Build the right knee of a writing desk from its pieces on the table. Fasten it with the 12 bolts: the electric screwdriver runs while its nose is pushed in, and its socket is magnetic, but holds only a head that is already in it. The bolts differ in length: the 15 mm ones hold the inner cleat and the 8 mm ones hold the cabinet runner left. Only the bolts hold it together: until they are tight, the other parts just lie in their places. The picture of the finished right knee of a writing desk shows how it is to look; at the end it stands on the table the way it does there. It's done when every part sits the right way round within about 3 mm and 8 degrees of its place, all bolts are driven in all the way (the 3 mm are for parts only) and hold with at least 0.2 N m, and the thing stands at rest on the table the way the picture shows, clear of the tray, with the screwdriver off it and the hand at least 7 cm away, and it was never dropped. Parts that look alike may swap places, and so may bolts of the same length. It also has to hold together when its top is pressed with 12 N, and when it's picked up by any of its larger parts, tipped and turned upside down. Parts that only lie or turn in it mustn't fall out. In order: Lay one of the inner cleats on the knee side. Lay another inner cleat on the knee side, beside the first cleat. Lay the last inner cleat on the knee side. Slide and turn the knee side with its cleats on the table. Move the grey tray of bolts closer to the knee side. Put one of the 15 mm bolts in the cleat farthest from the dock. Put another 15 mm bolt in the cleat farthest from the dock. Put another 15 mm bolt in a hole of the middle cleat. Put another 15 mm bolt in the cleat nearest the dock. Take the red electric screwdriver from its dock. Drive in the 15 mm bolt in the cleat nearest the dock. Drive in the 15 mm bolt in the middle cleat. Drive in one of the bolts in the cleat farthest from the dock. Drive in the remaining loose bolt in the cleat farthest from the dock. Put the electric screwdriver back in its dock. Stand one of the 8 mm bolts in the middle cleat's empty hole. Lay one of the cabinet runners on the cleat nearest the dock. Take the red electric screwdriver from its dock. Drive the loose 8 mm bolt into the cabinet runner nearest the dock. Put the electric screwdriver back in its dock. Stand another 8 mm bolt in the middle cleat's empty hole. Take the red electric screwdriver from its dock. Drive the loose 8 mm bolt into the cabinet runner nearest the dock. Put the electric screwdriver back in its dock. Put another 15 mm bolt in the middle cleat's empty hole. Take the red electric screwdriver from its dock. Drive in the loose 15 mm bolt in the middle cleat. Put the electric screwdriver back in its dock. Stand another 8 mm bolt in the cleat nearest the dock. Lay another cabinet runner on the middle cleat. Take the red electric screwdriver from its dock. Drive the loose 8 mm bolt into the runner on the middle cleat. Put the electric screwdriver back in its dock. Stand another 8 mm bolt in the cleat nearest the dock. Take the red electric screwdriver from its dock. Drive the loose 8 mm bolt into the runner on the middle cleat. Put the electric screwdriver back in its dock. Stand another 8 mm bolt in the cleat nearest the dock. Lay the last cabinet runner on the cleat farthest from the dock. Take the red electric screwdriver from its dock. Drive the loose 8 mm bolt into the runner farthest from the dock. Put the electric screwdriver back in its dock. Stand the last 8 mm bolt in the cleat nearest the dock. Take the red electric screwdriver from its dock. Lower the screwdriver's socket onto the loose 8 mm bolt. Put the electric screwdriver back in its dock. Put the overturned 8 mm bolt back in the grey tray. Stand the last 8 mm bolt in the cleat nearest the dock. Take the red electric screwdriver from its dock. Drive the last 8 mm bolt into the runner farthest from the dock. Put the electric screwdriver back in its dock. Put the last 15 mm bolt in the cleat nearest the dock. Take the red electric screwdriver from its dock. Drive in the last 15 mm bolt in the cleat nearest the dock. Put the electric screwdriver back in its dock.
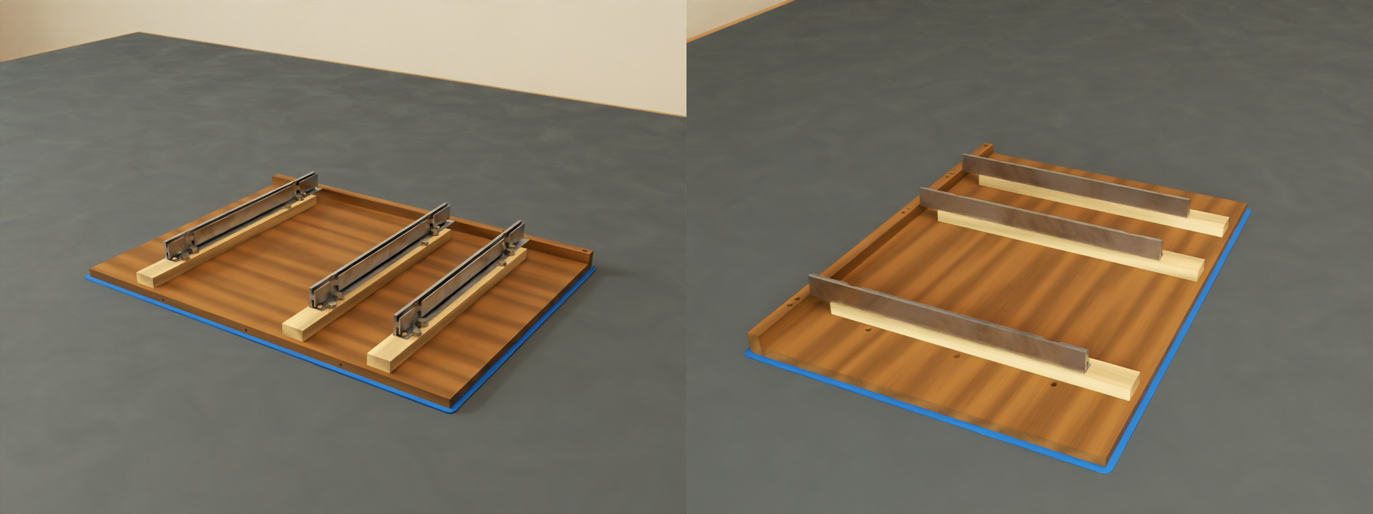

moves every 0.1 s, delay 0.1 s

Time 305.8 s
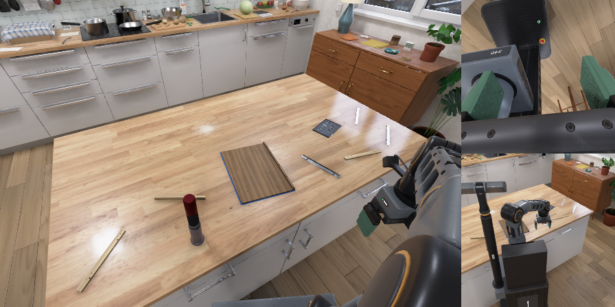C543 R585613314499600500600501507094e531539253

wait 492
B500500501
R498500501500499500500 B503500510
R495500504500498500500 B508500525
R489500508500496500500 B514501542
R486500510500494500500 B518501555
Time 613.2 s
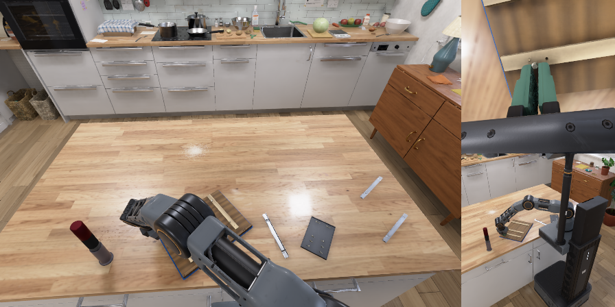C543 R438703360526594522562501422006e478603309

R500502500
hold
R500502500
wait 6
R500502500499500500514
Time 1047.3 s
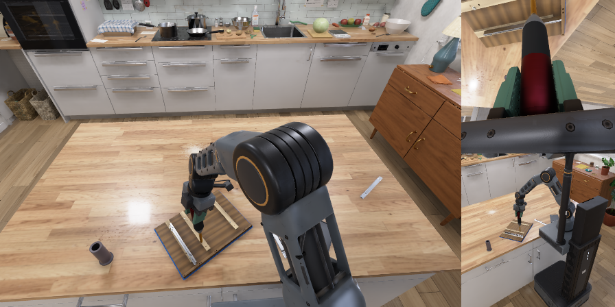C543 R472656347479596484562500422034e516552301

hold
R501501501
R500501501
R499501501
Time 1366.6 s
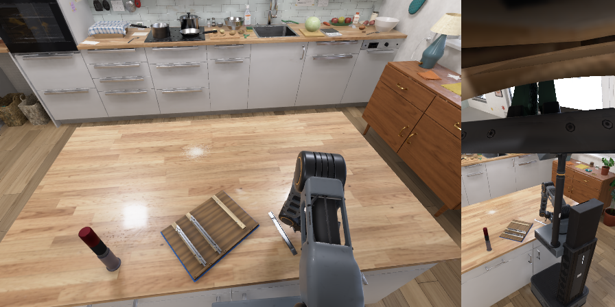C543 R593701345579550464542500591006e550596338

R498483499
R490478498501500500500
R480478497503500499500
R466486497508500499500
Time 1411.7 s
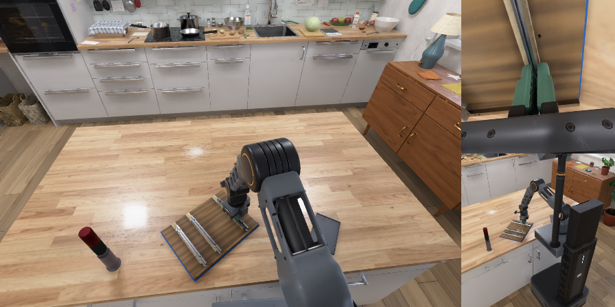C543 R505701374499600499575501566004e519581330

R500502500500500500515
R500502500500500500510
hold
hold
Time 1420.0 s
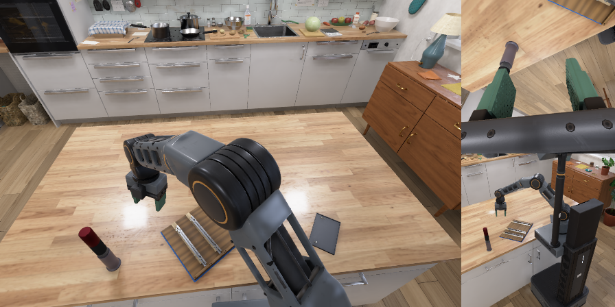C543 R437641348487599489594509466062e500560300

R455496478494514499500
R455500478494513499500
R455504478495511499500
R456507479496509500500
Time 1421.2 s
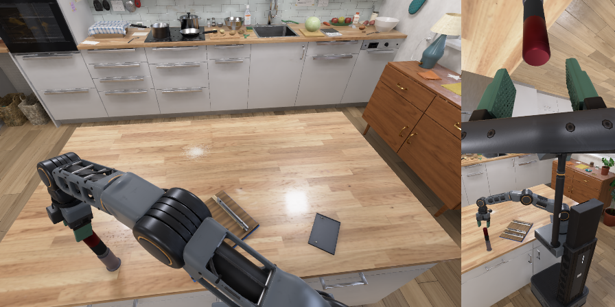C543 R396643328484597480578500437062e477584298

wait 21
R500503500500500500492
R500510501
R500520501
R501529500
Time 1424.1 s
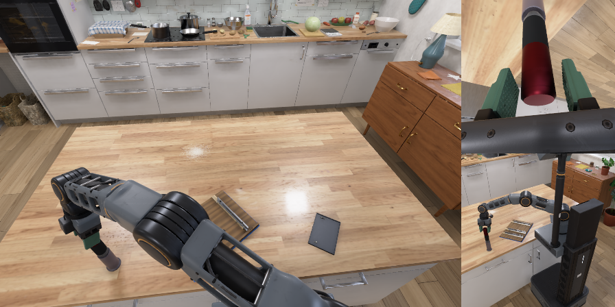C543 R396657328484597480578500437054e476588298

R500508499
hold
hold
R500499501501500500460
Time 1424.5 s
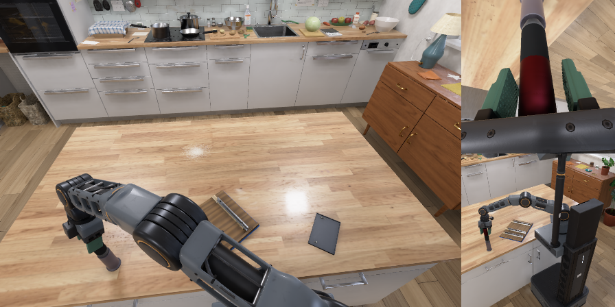C543 R396661328484597480578500437054e475589299

R500499501501500500460
R500500500500500500460
R500500500500500500460
R500500500500500500460
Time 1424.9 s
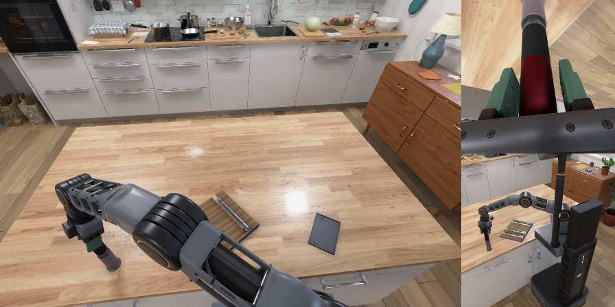C543 R396661328484597481578500437043e475589299

R501500500500500500465
hold
hold
hold
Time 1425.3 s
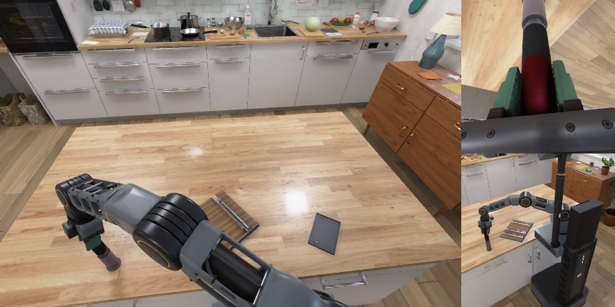C543 R396661328483597481578501437035e476589298

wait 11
R501499499
R501492500
R501482500
R500470500
R499462500
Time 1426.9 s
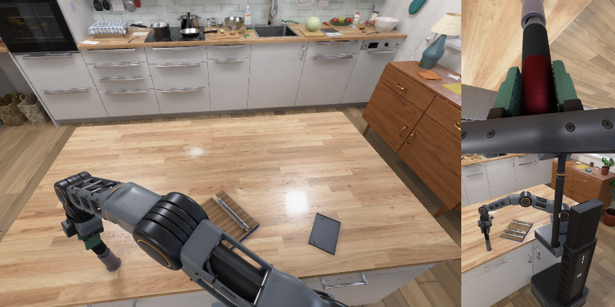C543 R396658328484597480578500437035e476587298

R499460500
R500461500
R500462500501500502500
R500463501501499503500
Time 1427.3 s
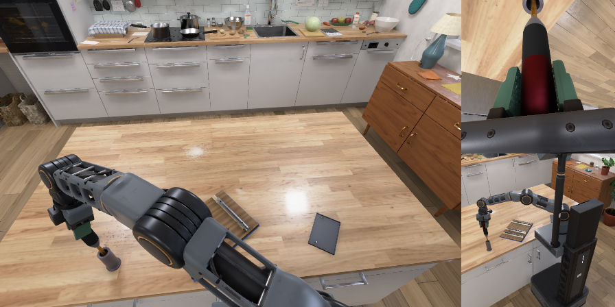C543 R396642328484597481578500437035e478583297

R506467501501499503500
R514472501502499504500
R529485501500500501500
R542500502498501497500
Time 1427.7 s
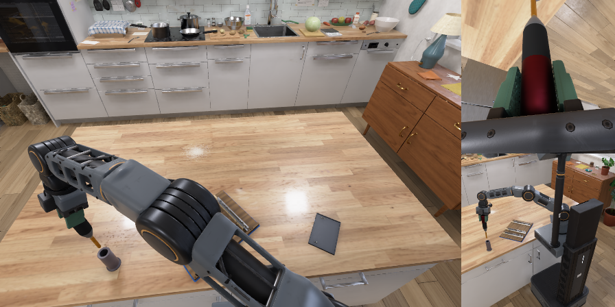C543 R398630328480596482578505438035e483574295

R548511504498502497500
R549513505498502498500
R548511505
R546510506500501499500
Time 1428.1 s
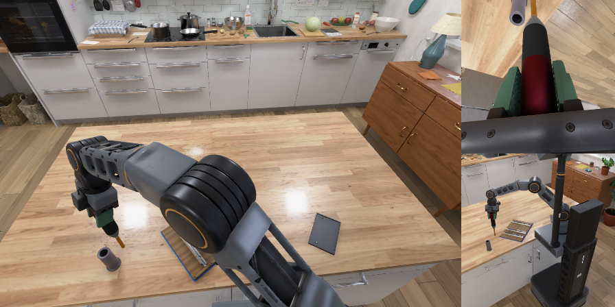C543 R418631330481596480577502436035e495560294

R547511506501502499500
R549511506501503500500
R549512507500504500500
R546512507500505500500
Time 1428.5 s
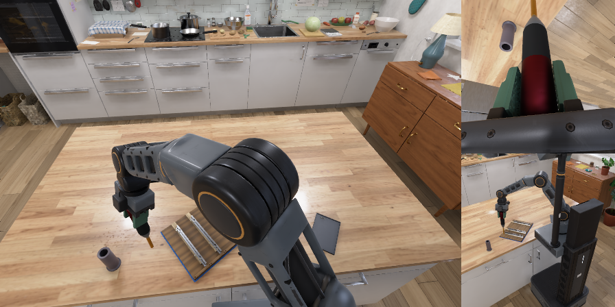C543 R439637332481596482575502434035e506552292

R547512508501505499500
R547512508501506499500
R542515507499506499500
R534520505498505498500
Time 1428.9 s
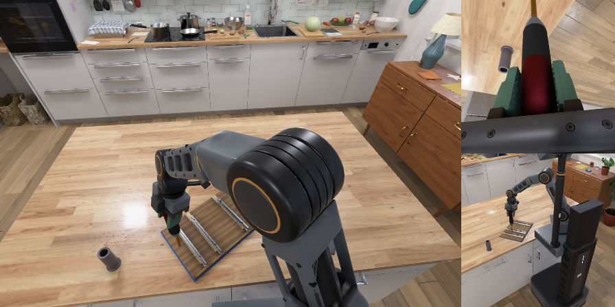C543 R459642336479597484569503428035e516547291

R520521503
R508517500
R502509499
hold
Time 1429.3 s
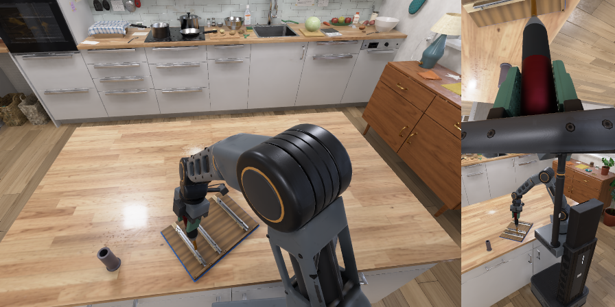C543 R469651337480597483566501425035e517548293

hold
hold
hold
hold
hold
hold
hold
R500499500
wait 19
R499500498
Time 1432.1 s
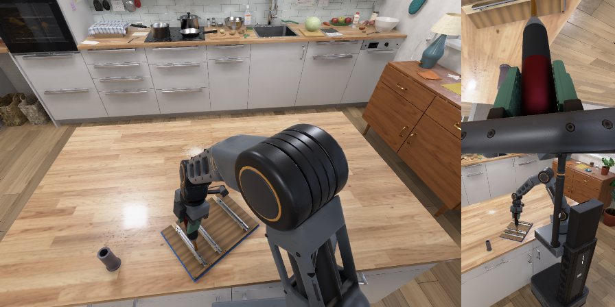C543 R469652337480597483566500425035e517548294

R497502496
R497503495
R497503496
R498504498
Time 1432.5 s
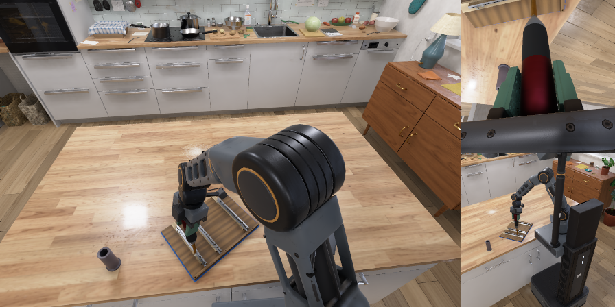C543 R468653335480597483566500425035e516549294

R500505499
R501505499
R501504499
R500502499
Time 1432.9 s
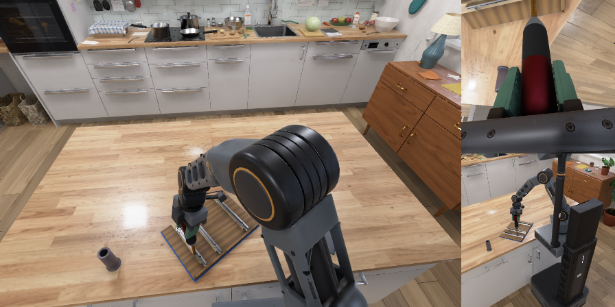C543 R467656335480597483566501425035e515549295

R500501500
hold
hold
hold
hold
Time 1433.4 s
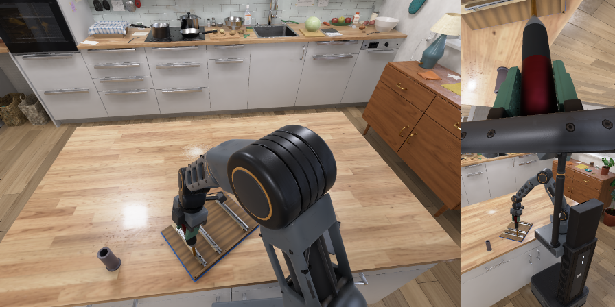C543 R467657335480597483566500425035e515550295

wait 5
R501500500
R501501500
R501501500
R501501500
R500500500
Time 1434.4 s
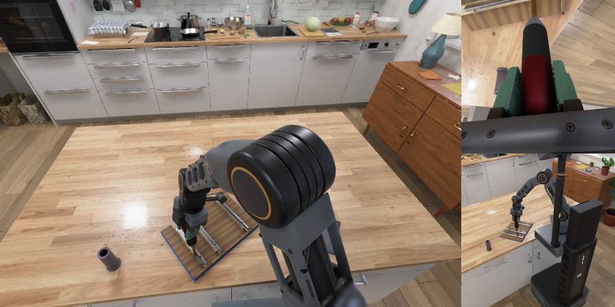C543 R468658335480597483566500425035e514550295

hold
R499500500
R500501500
hold
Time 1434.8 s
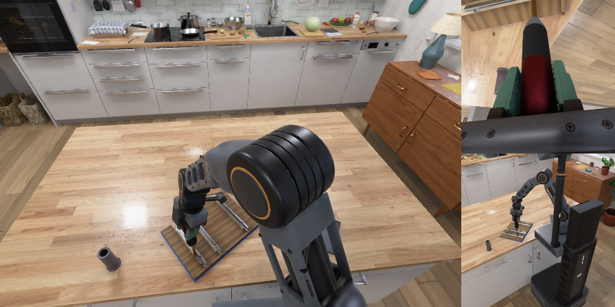C543 R467658335481597483566500425035e514550296

R500502500
R500502500
hold
hold
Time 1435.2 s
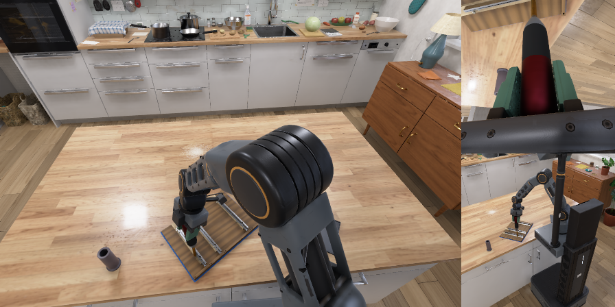C543 R467658335480597483566500425035e514550296

hold
hold
hold
hold
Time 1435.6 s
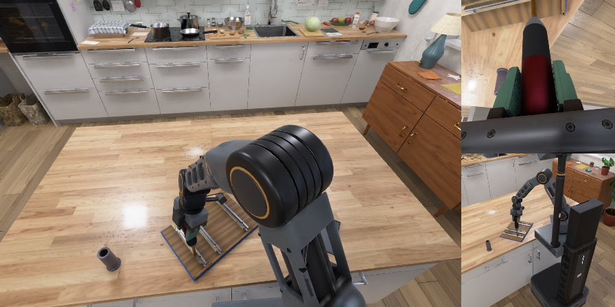C543 R467658335480597483566500425035e514550296

hold
hold
hold
hold
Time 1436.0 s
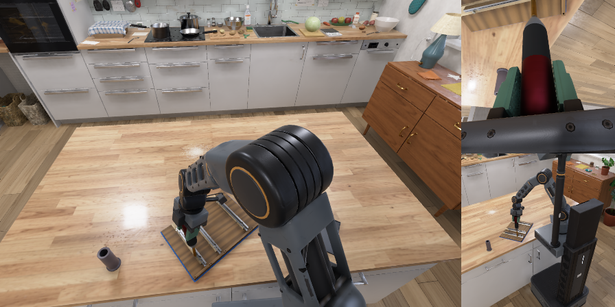C543 R467658335480597483566500425035e514550296

R500498500
R500493500
R499486500
R499480500
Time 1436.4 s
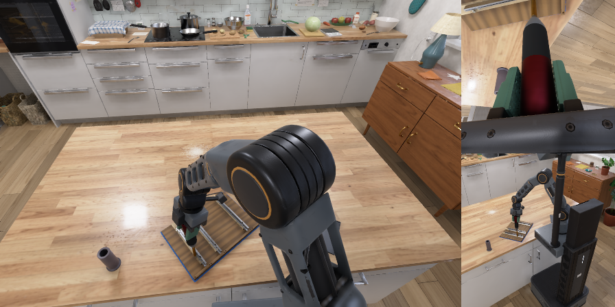C543 R467657335480597483566500425035e514550295

R504480503
R517487513
R529494522
R536497527
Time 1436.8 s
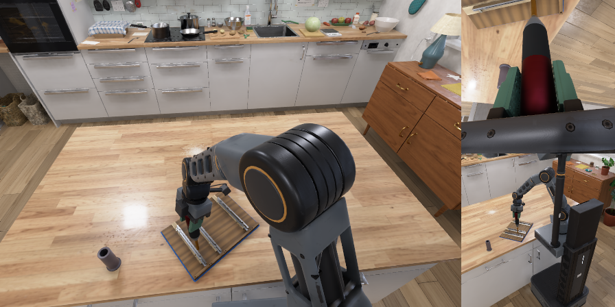C543 R472650339480597483566500425035e518548293

R538498528
R541498528
R543498528
R541499527
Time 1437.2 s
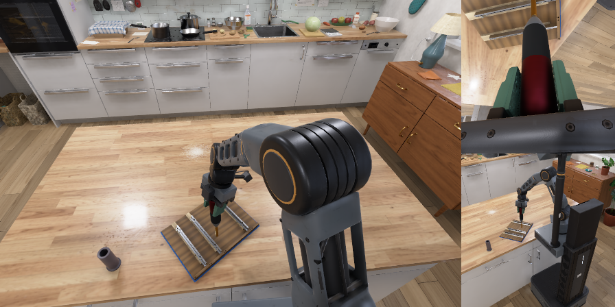C543 R489649351480597483566501425035e524548298

R538500526
R536500525
R532503521
R520507514
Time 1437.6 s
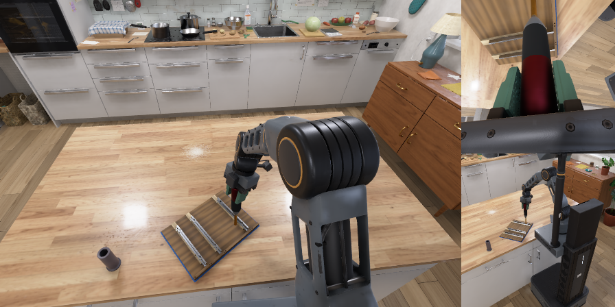C543 R505650362480597483566501425035e530550304

R509509507
R503507502
R501504500
R500501500
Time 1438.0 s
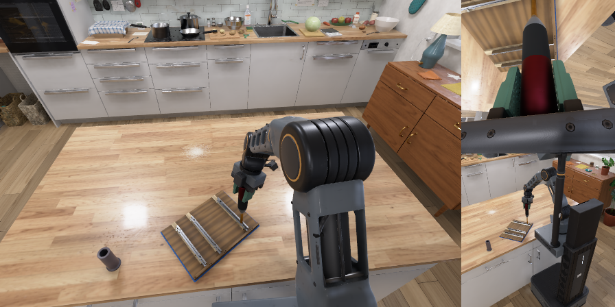C543 R509654365480597483566501425035e531553307

hold
hold
hold
hold
R500499500
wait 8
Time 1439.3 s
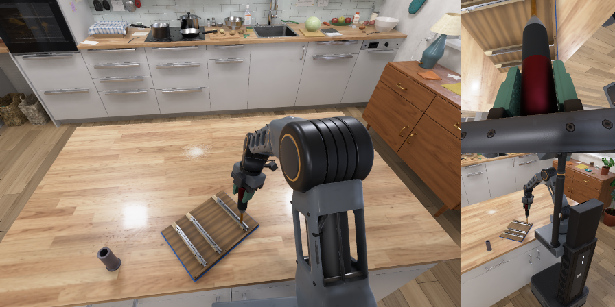C543 R509654365480597483566501425035e531553308

hold
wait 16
R500500500
R500501500
R500502500
